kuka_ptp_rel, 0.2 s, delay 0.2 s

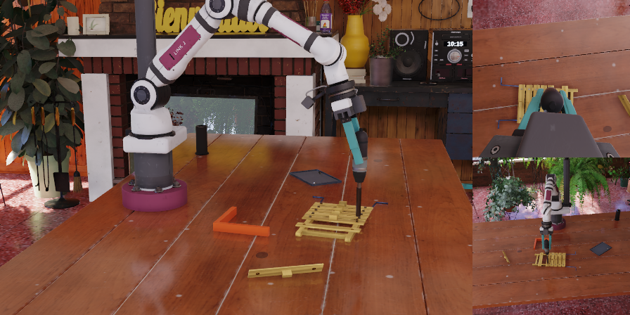R joints 12 38 81 -14 50 -12, 531 -112 167, 30 -7 -95, -21 -98 0, 33. Camera 556 -1611 514, -20 95 -23, 98 20 -1

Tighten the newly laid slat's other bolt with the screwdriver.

PTP_REL {A1 0.06, A2 0.25, A3 0.47, A4 0.27, A5 -0.84, A6 0.17}
GRIP(0.0)
